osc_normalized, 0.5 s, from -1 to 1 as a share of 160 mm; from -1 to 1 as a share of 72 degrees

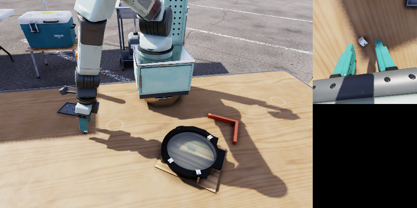R 216 -360 48, -4 -23 -97, -98 19 -1, 40. Camera 814 -186 591, -77 16 -62, 18 98 2

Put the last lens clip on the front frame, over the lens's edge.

[0.027, 0.005, -0.035, -0.247, 0.005, 0.281, 0.14]
